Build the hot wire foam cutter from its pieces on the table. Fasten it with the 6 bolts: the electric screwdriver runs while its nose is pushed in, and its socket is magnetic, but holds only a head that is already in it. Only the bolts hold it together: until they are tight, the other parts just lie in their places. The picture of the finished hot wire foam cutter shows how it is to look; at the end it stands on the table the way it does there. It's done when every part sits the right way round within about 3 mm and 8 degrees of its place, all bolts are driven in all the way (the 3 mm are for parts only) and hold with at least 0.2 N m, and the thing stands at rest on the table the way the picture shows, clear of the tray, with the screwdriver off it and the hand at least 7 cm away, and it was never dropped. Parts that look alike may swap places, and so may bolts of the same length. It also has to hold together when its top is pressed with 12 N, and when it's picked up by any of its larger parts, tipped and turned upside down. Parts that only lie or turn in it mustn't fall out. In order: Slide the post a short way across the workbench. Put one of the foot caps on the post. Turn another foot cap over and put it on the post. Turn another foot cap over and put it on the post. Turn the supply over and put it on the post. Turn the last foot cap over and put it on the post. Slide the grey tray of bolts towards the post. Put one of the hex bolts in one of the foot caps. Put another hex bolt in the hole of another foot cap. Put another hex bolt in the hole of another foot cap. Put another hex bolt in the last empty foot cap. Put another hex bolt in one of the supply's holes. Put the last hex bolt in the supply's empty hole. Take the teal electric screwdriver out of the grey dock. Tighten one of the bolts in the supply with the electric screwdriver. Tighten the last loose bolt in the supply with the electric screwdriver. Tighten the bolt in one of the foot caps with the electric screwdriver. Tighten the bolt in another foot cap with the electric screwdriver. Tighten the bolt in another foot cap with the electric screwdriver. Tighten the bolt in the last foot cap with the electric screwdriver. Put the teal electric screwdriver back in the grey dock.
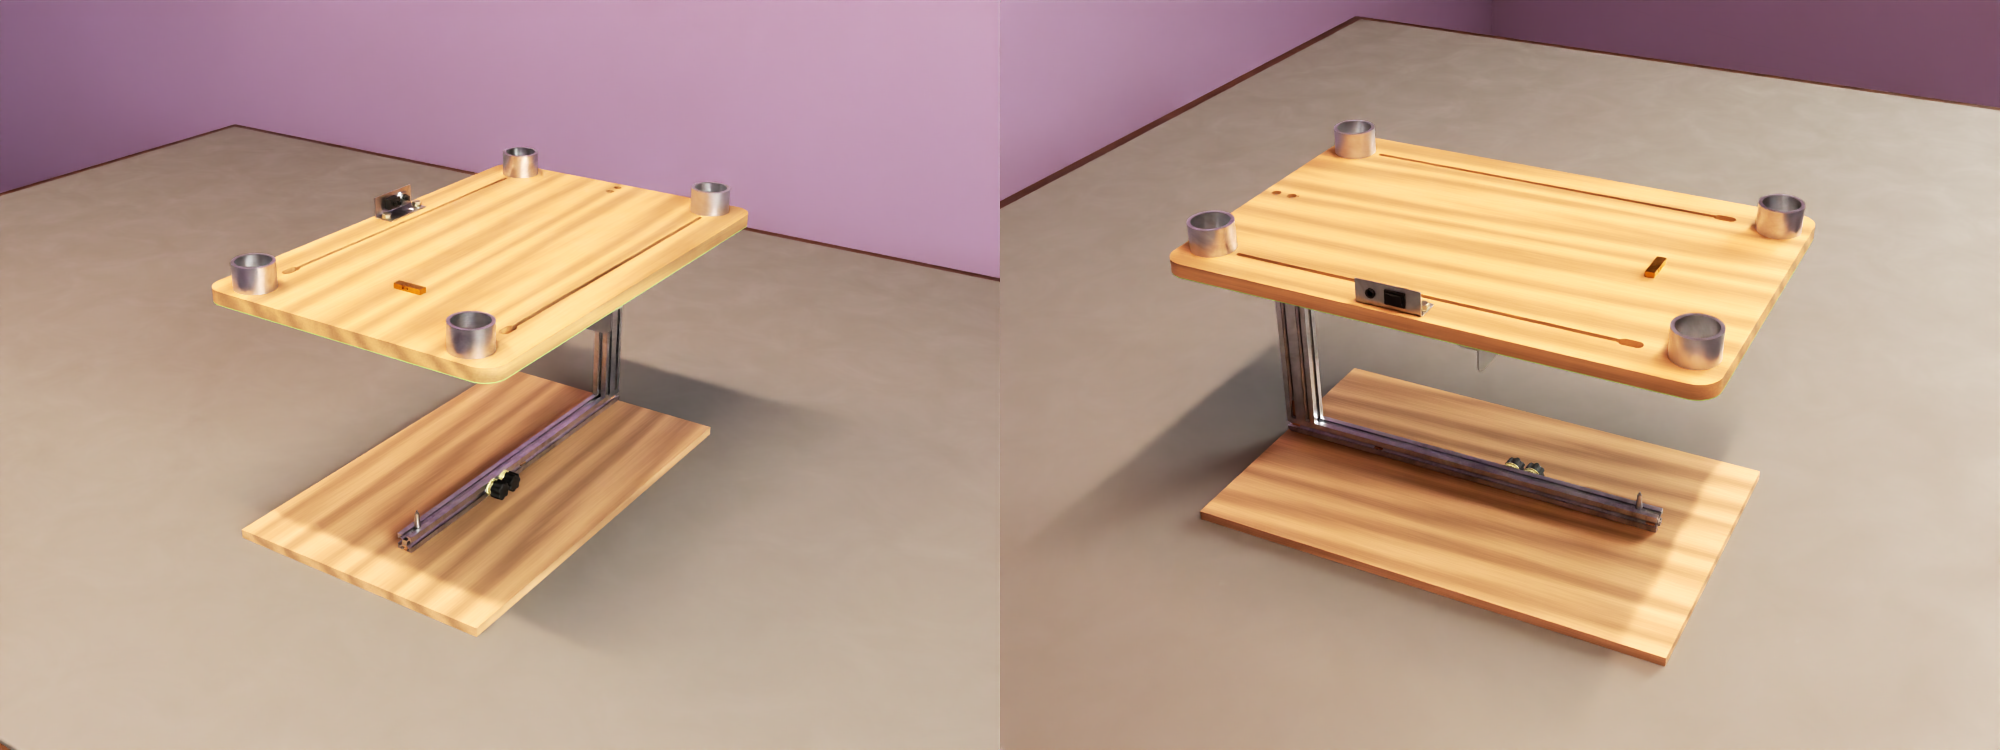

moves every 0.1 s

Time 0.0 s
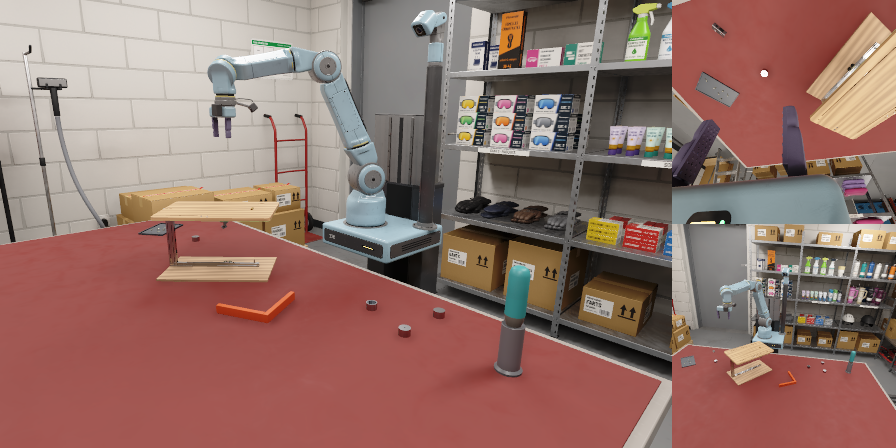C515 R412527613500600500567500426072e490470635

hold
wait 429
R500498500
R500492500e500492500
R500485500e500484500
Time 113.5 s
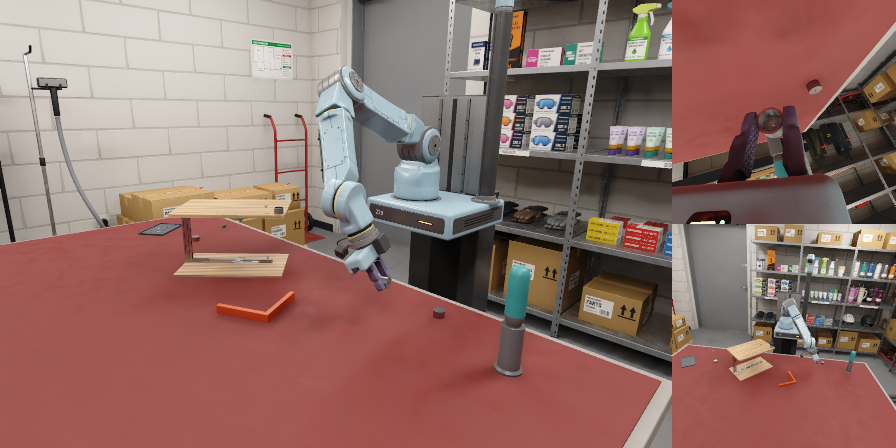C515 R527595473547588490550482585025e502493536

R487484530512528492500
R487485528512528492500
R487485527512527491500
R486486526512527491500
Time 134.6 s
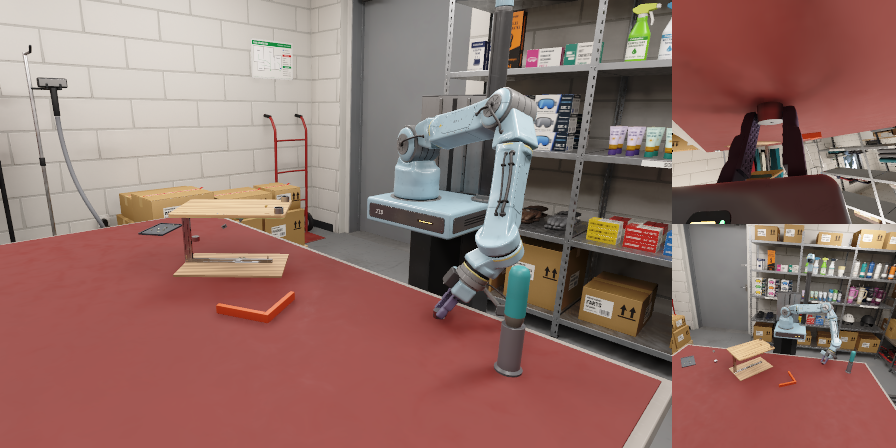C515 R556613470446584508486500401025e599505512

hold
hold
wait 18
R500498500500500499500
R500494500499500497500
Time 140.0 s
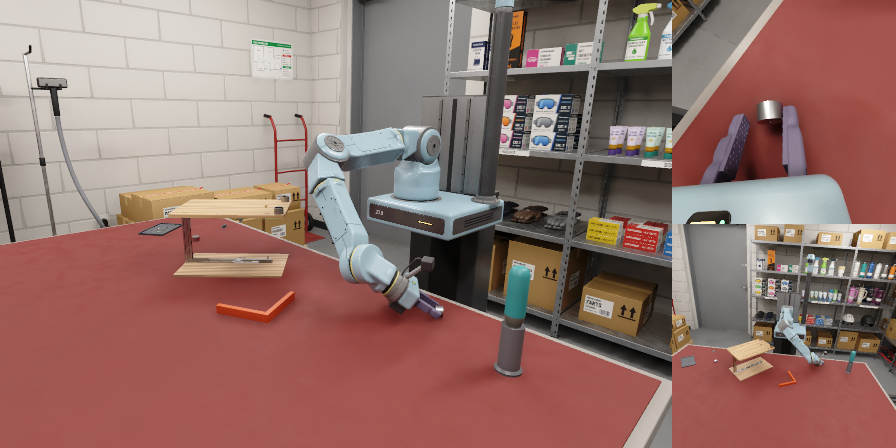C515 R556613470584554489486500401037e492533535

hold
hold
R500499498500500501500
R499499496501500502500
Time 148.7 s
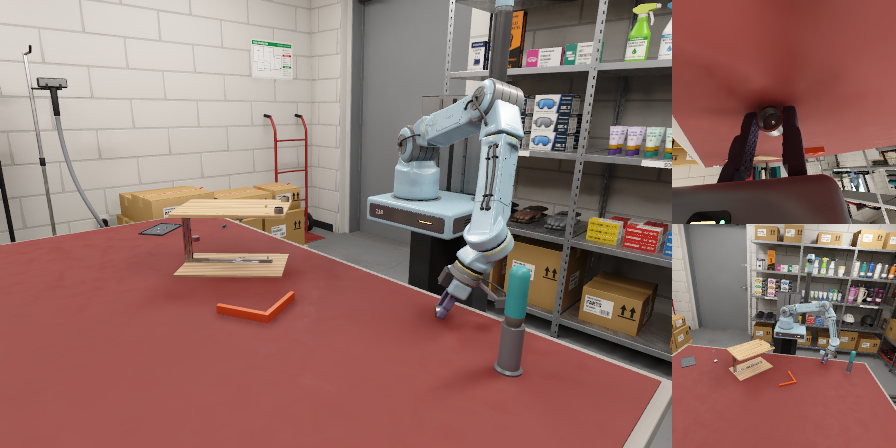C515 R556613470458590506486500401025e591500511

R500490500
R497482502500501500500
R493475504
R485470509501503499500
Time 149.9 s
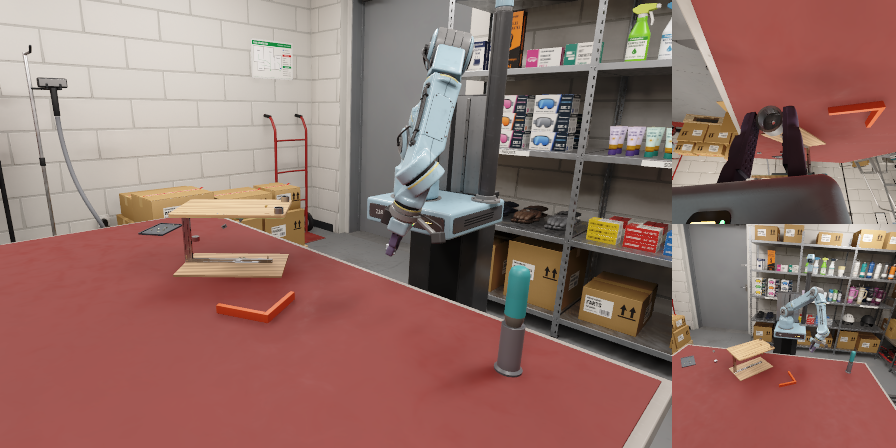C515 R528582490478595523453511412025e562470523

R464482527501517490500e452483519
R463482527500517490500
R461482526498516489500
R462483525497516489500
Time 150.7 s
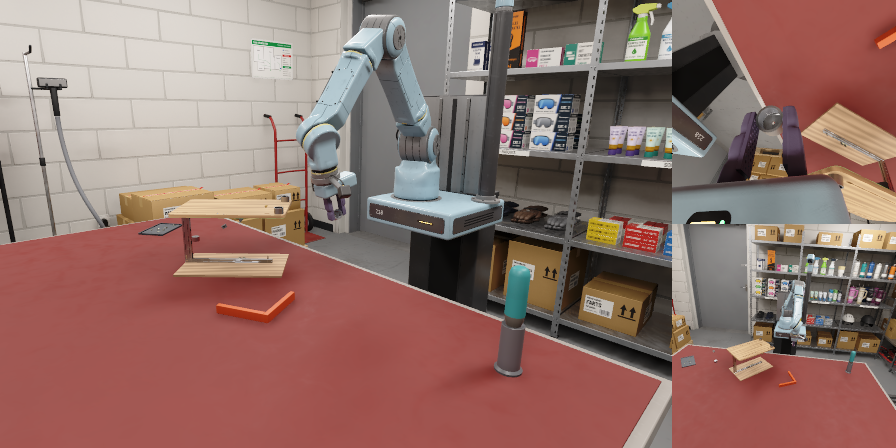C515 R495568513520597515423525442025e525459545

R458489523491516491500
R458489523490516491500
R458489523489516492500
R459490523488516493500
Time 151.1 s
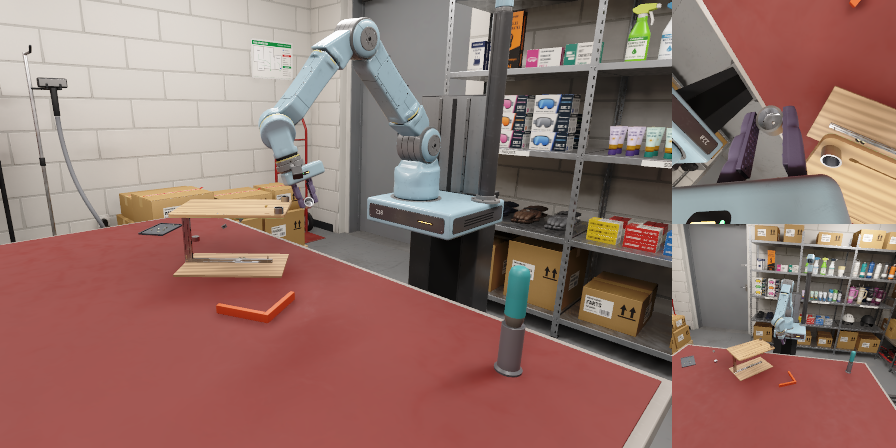C515 R477563524534594494414528458025e510459558

R459491524486516494500
R458492525486515495500
R457492525485515496500
R456492524484515498500
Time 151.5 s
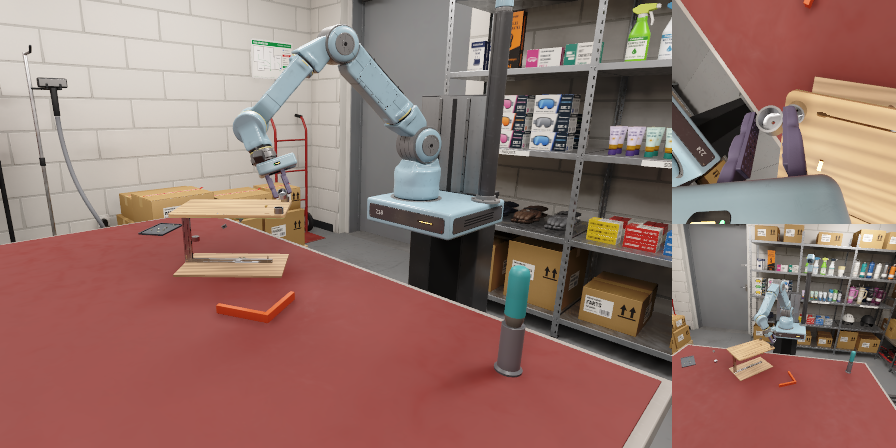C515 R459559534536587467408528473025e498461574

R455494525484515499500
R456496524485515500500
R456497525485515502500
R456497525484515504500e481513538
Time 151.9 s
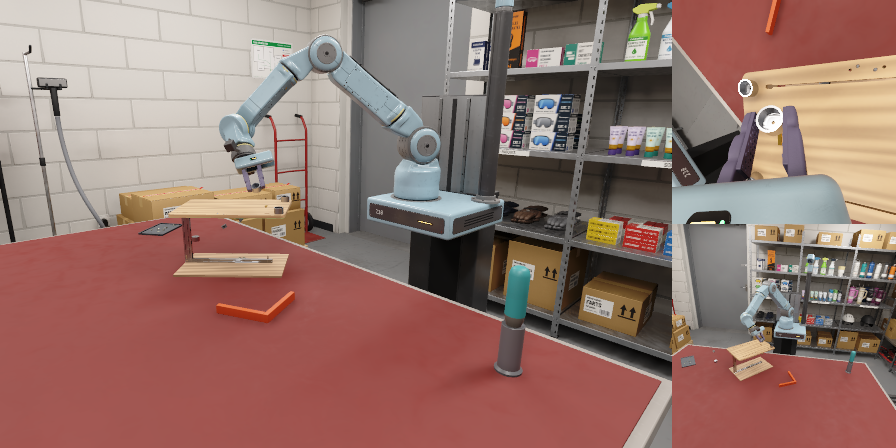C515 R442557544527578443404524486025e489466589

R456497524484515505500
R454498525485515506500
R454500525487515507500
R452501526487515508500
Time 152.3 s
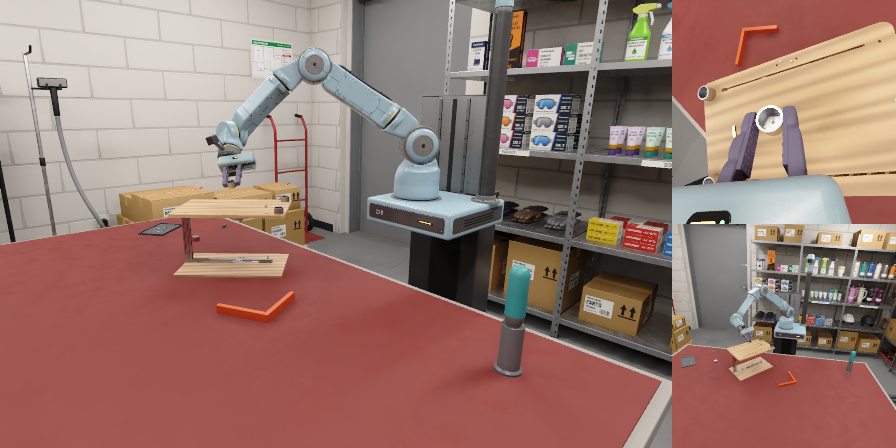C515 R420556557503562422401514507025e482473603

R453503525488514508500
R455506525489513508500
R457509525491512508500
R462512522493509507500
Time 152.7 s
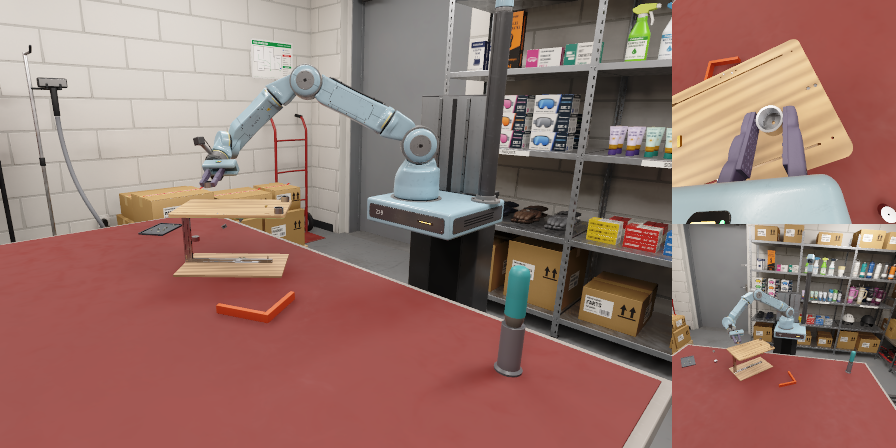C515 R400558569481548414403504524025e475485614

R469514517496506505500
R477514512498504503500
R485510507499503502500
R493506504
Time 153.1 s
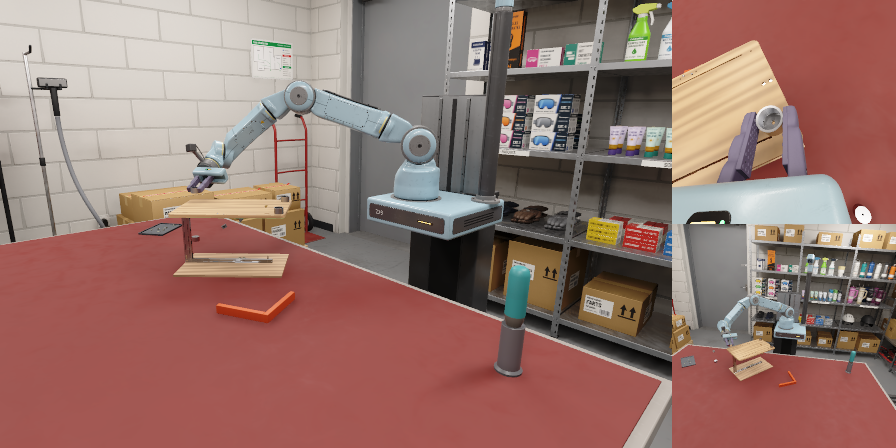C515 R390563575472543414405500531025e471495618

hold
hold
R500500499
hold
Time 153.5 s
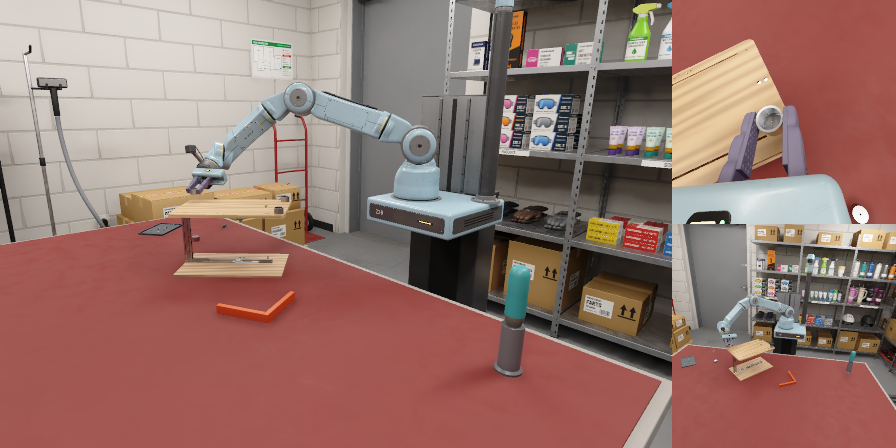C515 R389564575472543414405500531025e471496618

hold
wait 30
R500504500
R499509500
R499512500
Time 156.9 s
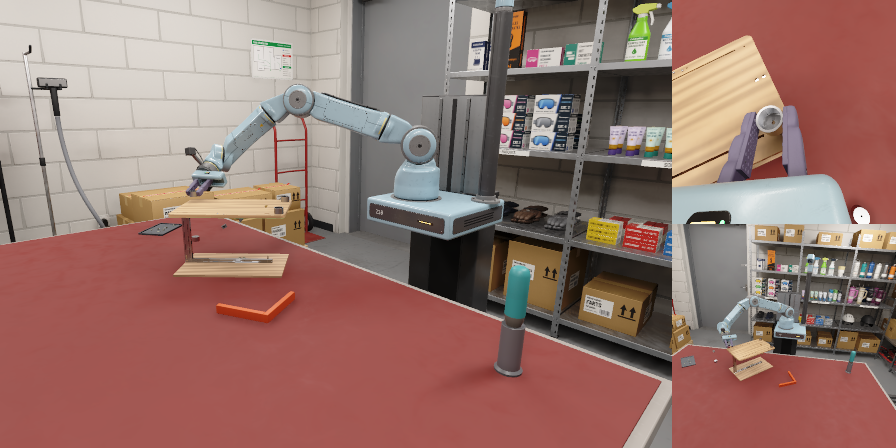C515 R389566575472543414405500531025e471497618

R500510500
R501506500
hold
hold
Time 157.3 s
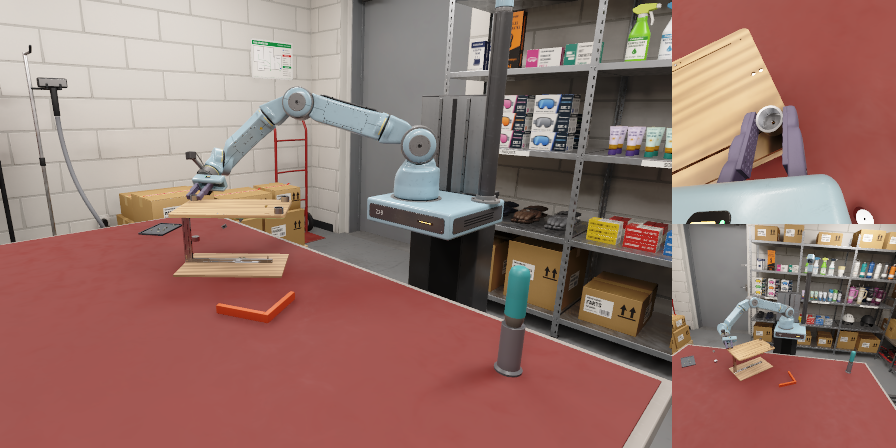C515 R389569575472543414405500531025e470499618

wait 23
R500501500
R500502500
hold
hold
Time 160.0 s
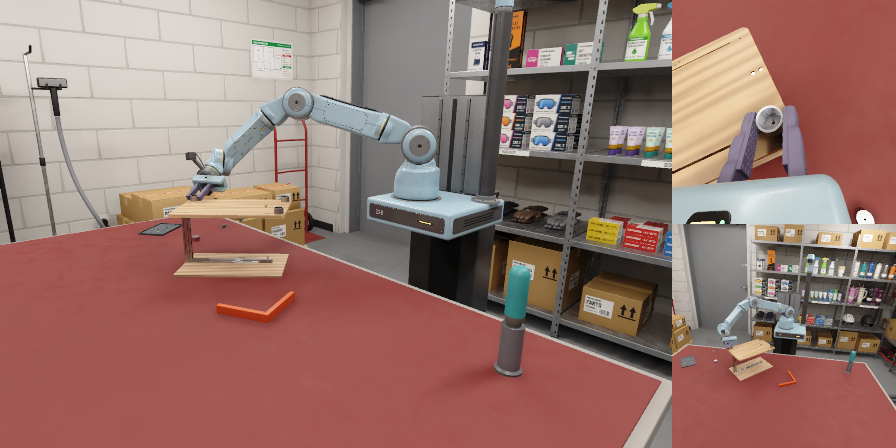C515 R389569575472543414405500531025e470500618

hold
hold
R500500500500500500515
R500500500500500500507
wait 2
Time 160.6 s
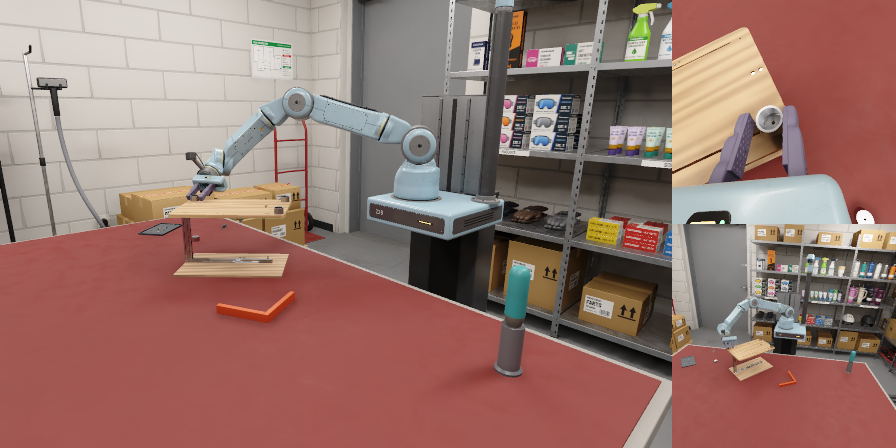C515 R389569575472543414405500531033e470500618

hold
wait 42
R500500500500500500504
R500497500
R499491500500500500503
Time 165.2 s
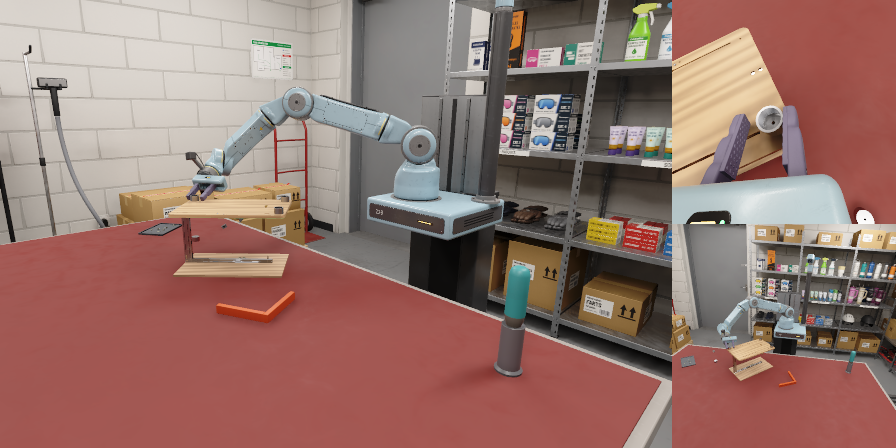C515 R389569575472543414405500531036e470499618

R499484500
R500479500500500500504
R504479501502498500500
R510484502504496501504
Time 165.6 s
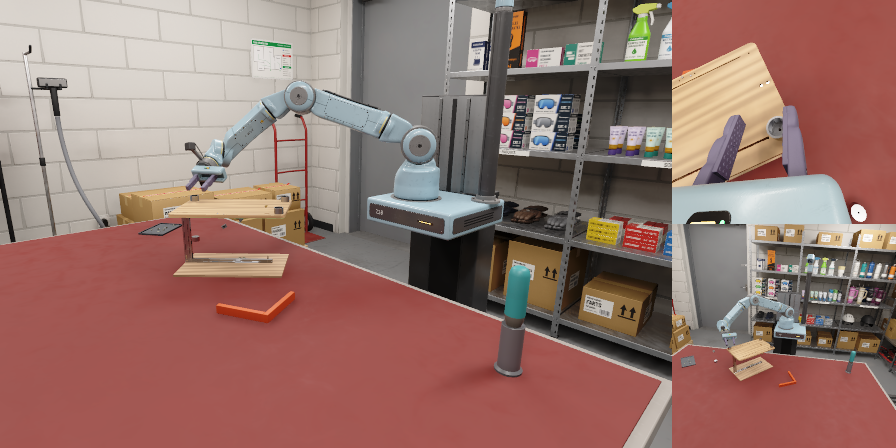C515 R390561575473544414405500530042e472494618

R518489502508492503500
R527491504512486505504
R534492504516481506500
R536494504518478507503
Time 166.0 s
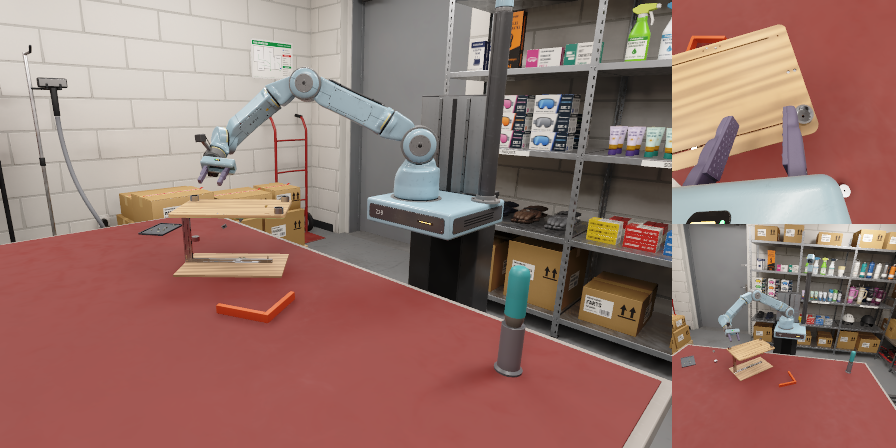C515 R400557577485556419401490511049e476483616

R536496503518476507500
R534497505517475507503
R533498505517474507500
R533498504516474507503
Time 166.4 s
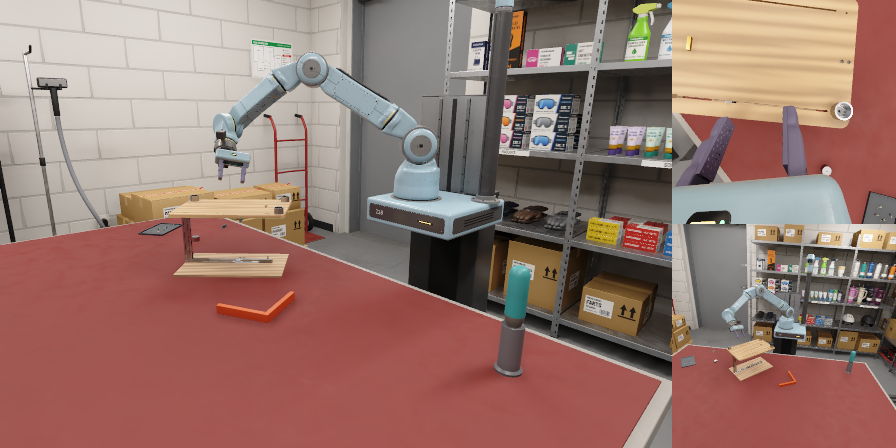C515 R416555579505575434406481471054e482473611

R533498504515474507500
R533499506515473506500
R532500506514472506500
R532500506513472505500
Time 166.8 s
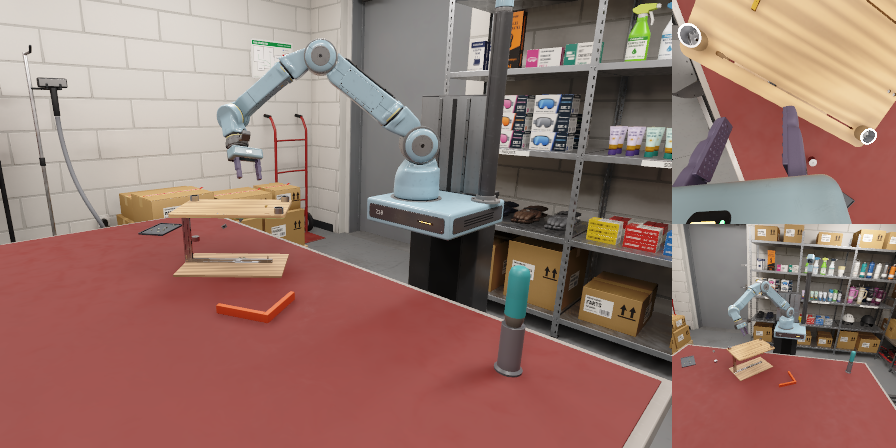C515 R430554580519588457427483433057e488465605

R533501507513472505500
R533501507513472504504
R532502506511473503500
R531503505509476503500
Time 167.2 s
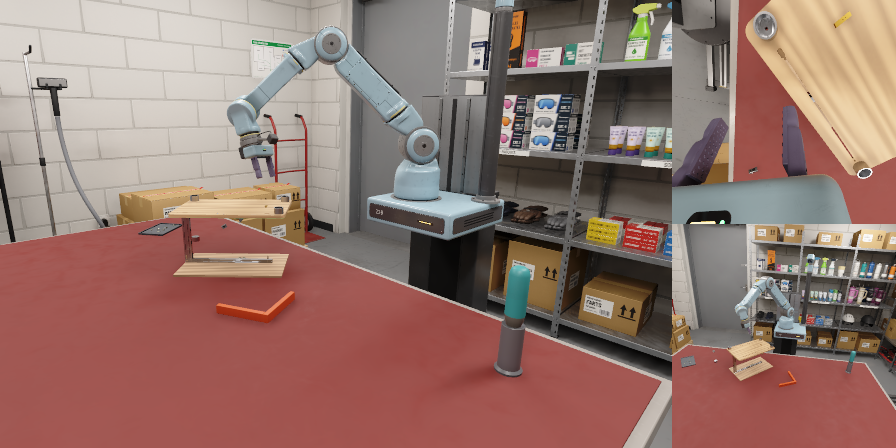C515 R444555583525595483461494408060e496457599

R526504504507482502500
R519503502504490501497
R511503502502495500500
hold
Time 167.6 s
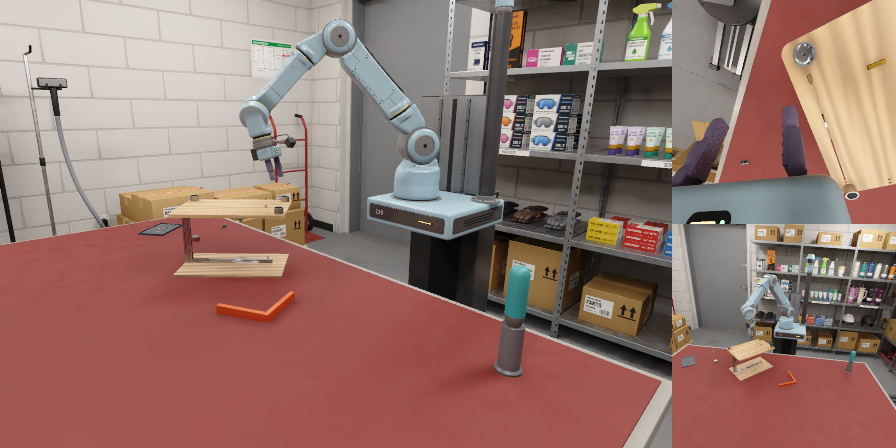C515 R453556585525597494479499402061e500453597

hold
hold
hold
hold
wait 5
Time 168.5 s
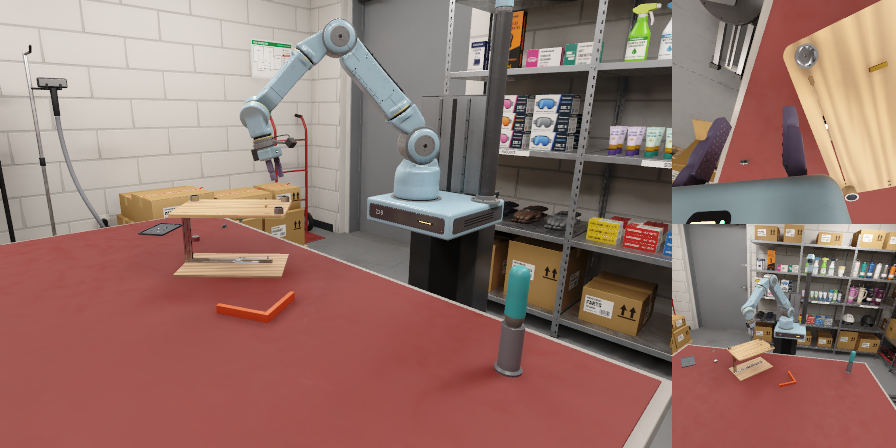C515 R453556585526597494479500402058e500453596

B501495500
B501486500
B500475500
B500465500
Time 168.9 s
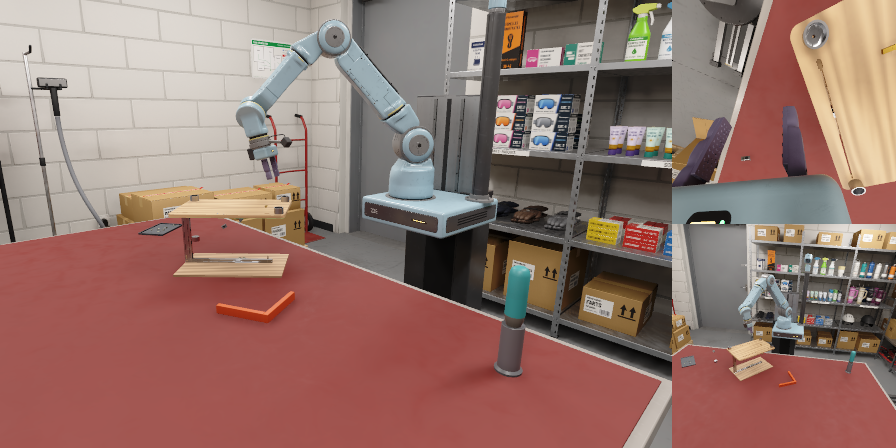C515 R448556590525597494479500402058e496453600

R500500500 B500457500
B500450500
B500444501
B500439501
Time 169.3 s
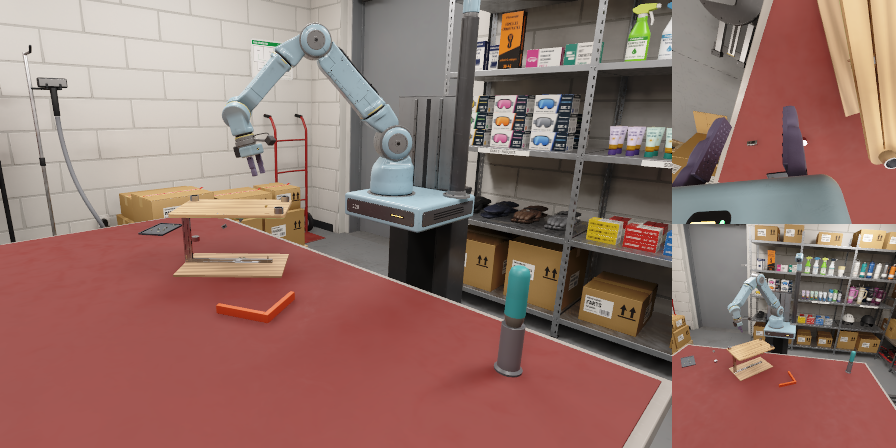C515 R433556606525597494479500402058e482453616

B500436500
B500435500
B500435501
B500437501
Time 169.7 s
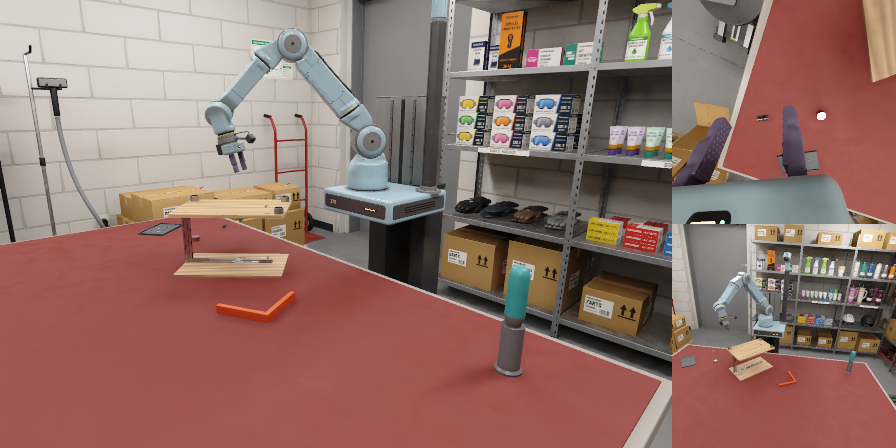C515 R413556628526596494479500402058e463453637

B501441500
B500445500
B499451500
B500459500
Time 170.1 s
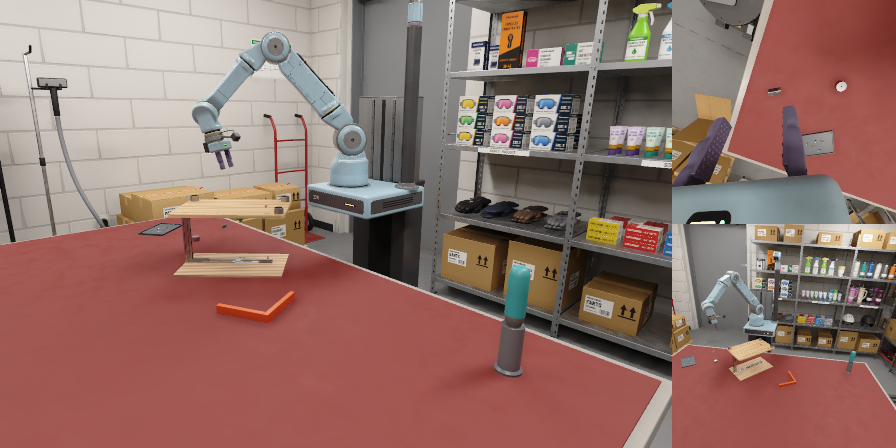C515 R398556645526597494479500402058e447453655

B501469500
B500478500
B500488500
hold
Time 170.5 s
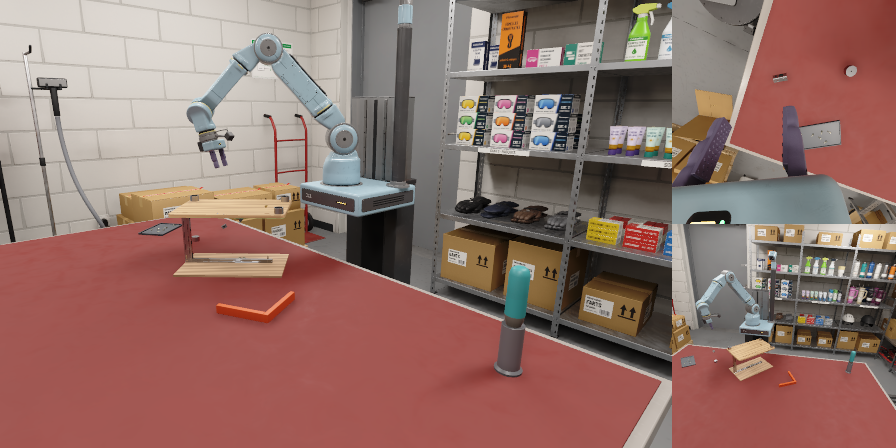C515 R392556651526596494479500402058e440453663

hold
hold
hold
hold
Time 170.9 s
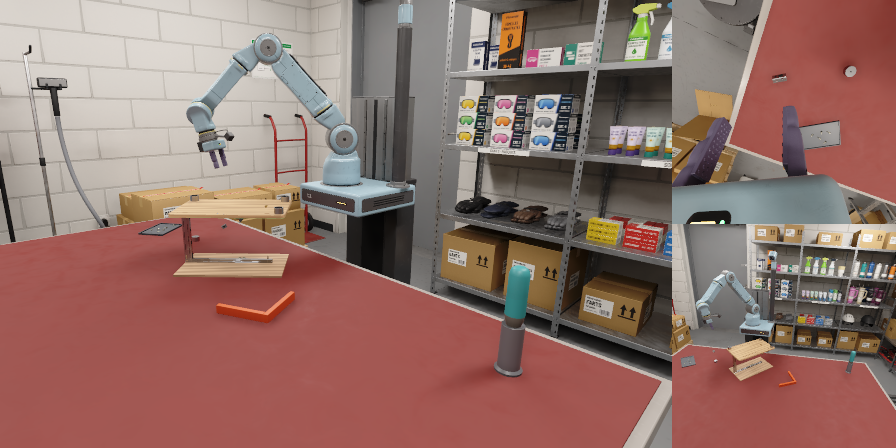C515 R393556650526597494479500402058e440453663

hold
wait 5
R500502500500500501500
R501507500501500504500
R502515500502500508500
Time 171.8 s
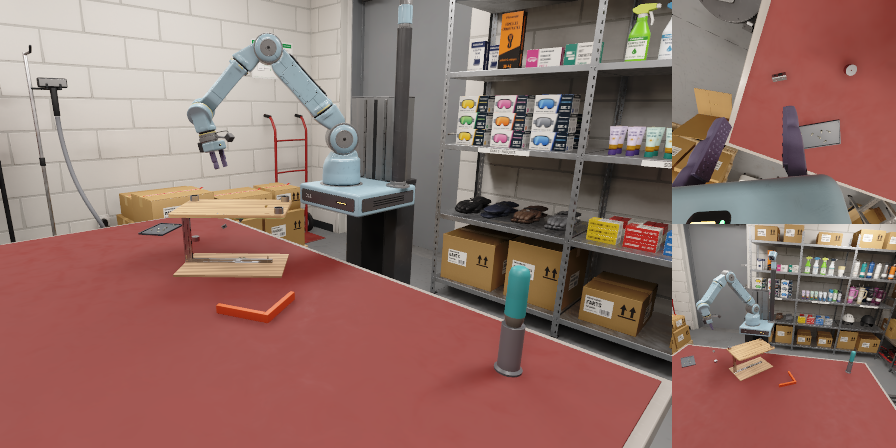C515 R393558651523597495480500402058e440453662

R503523499502500512500
R504529498503500515500
R504531498504500517500
R505532497504500518500
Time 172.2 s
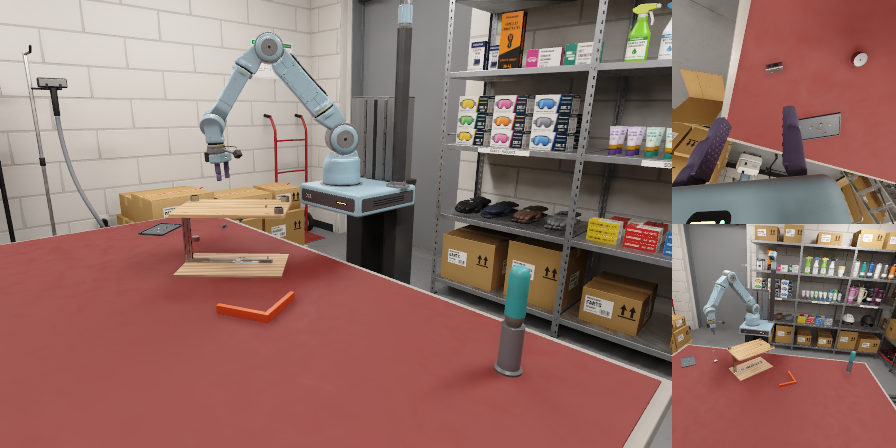C515 R394570650502600500480500402058e441453658

R505531498503501518500
R505530497503501518500
R505531497503500518500
R506532497504500518500
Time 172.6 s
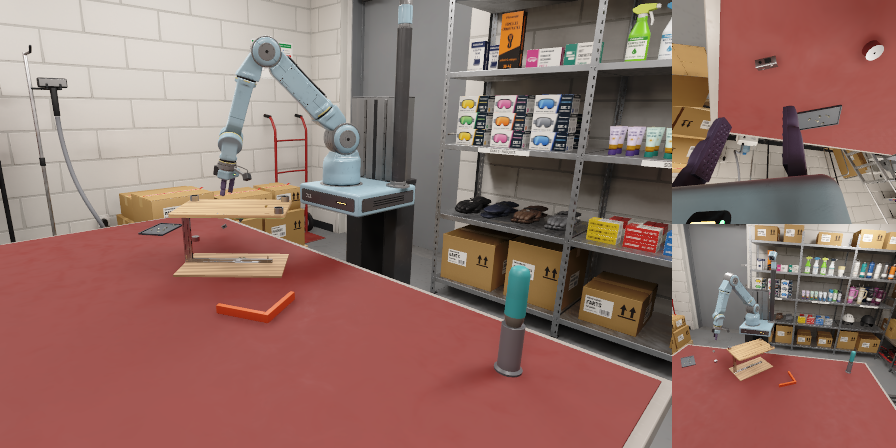C515 R396583649476597505479500402058e439458646

R505531499504500518500
R505529498504500518500
R505528499503501517500
R504525499503501515500
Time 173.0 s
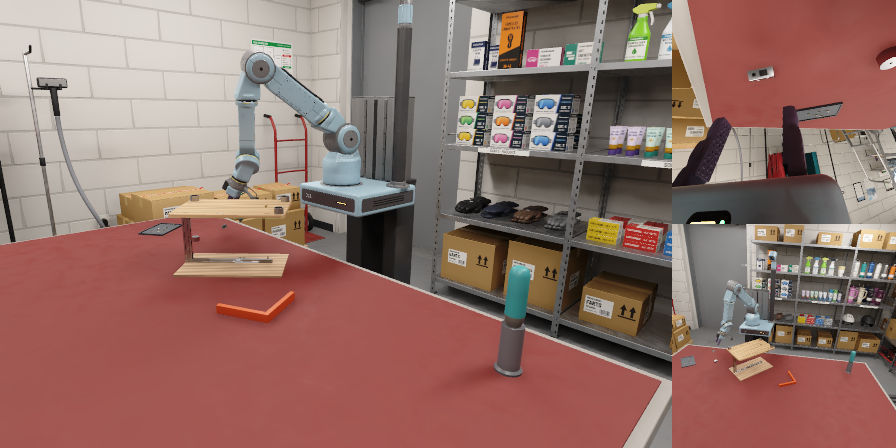C515 R398596648452587510479500402058e435472628

R503519499502500511500
R501511499502500507500
hold
R500501500500500501500
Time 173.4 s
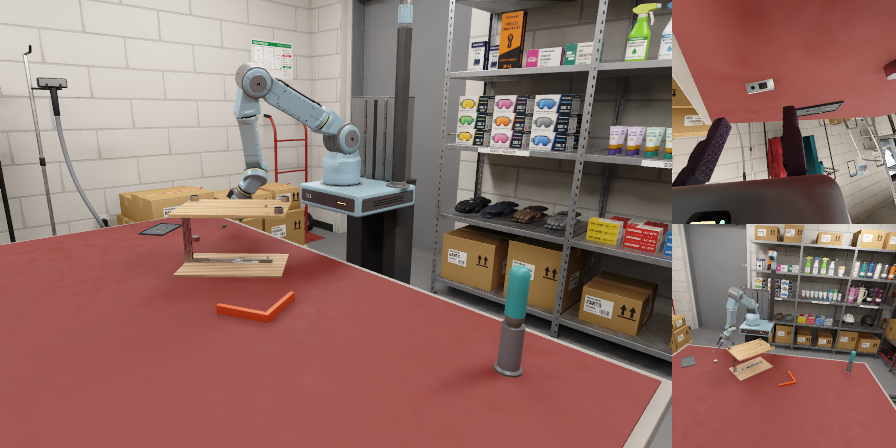C515 R399602648443581513479500402058e433482619

hold
hold
hold
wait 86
R500500500500500500503
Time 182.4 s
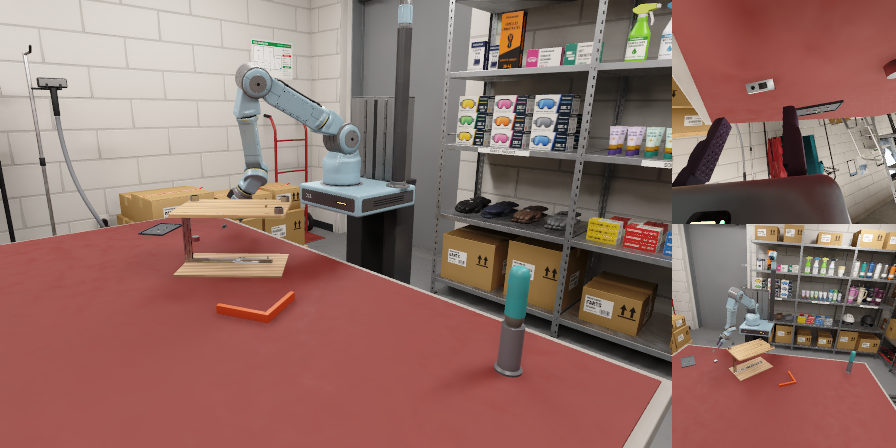C515 R399602648443581512479500402058e433482620

R497503501500500500503
R492508504500501500491
R486513507500503500500
R482516509500504500500
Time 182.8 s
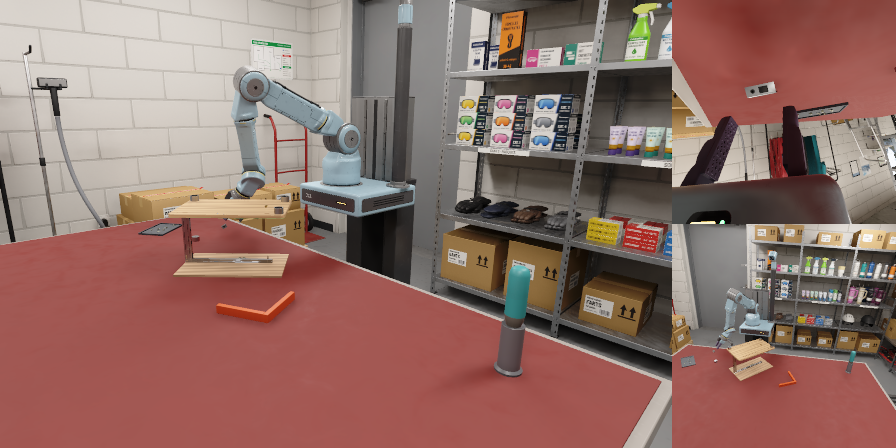C515 R396605649443581513477500403050e430485621

R484518509500503500500
R489518507500502500500
R495515504
R499512502500501500503
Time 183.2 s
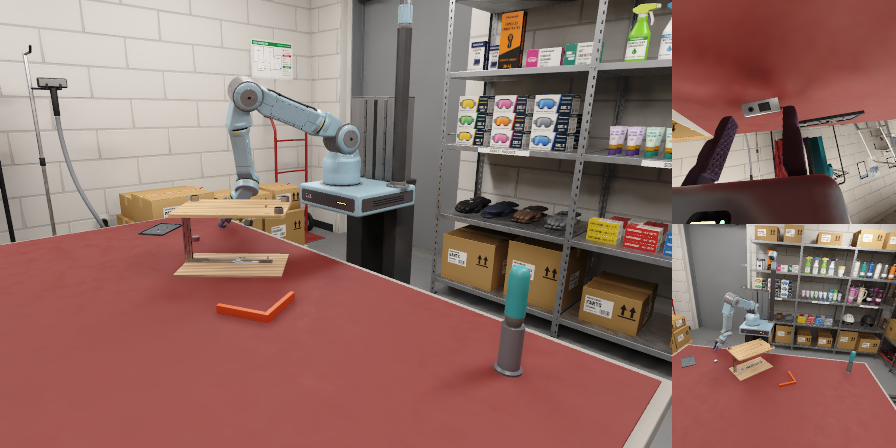C515 R391612652443581515474500404050e425493622

R500507501500501500503
R500502500500500500503
R499501500500499500478
hold
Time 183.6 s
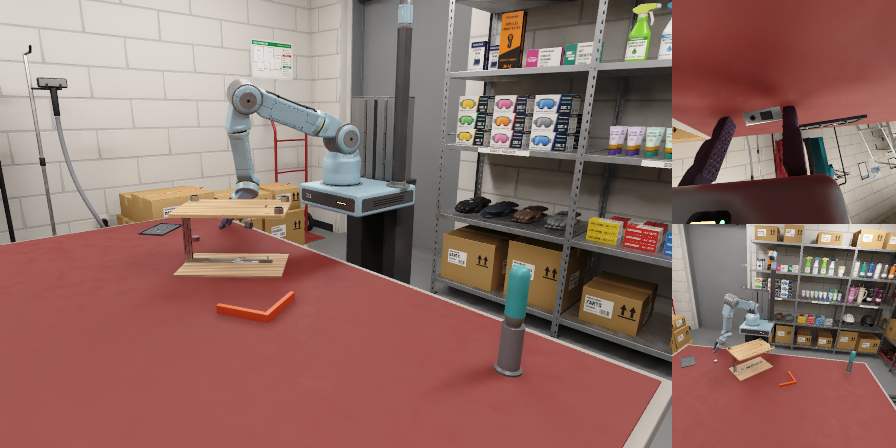C515 R391614653443581516473500404047e425494622

hold
hold
hold
R500501501500500500493
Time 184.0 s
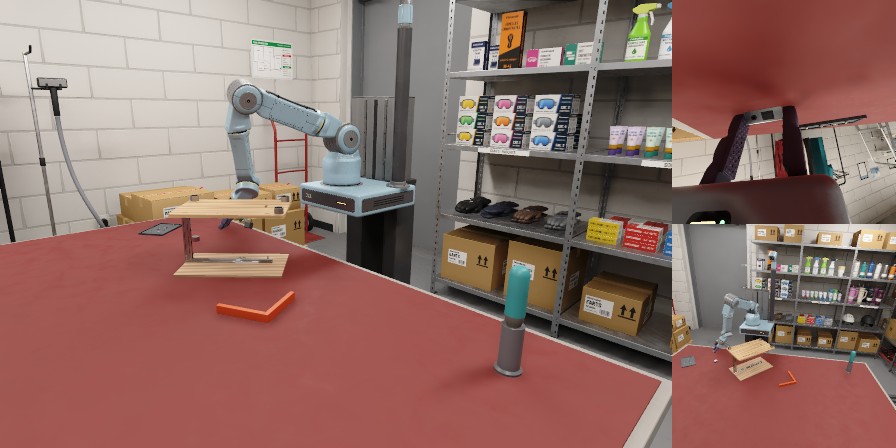C515 R391614653443581516474500404037e425494622

R500501501500500500504
hold
hold
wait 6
R500500500
